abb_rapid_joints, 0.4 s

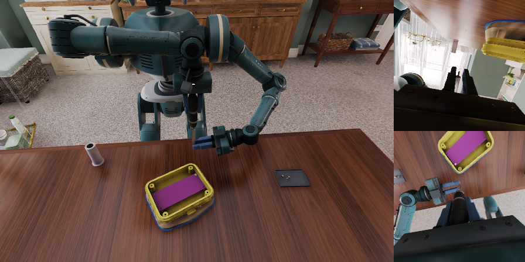R joints 113 -1 -94 92 -67 85 91, 348 95 1047, -1 0 -100, 0 -100 0, 30. L joints 12 55 -40 107 134 -52 86, 347 103 876, -1 -98 -18, 100 -1 0, 16. Torso joints 381. Base. Camera 897 65 1462, -73 6 -68, 8 100 0
T_ROB_R: MoveAbsJ [112.7,-0.6,-94.4,92.4,-66.9,84.7,91.0], vmax, fine, tool0;
T_ROB_R: g_MoveTo 29.7;
T_ROB_L: MoveAbsJ [12.5,54.6,-39.8,107.1,134.2,-52.4,86.0], vmax, fine, tool0;
T_ROB_L: g_MoveTo 15.9;
Set_torso [381.1];
Set_base [0.0,0.0,0.0];

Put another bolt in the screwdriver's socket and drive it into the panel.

T_ROB_R: MoveAbsJ [112.8,-0.5,-94.3,92.3,-66.9,84.8,91.0], vmax, fine, tool0;
T_ROB_R: g_MoveTo 0.0;
T_ROB_L: MoveAbsJ [11.8,55.2,-39.0,106.7,135.0,-53.2,85.0], vmax, fine, tool0;
T_ROB_L: g_MoveTo 12.1;
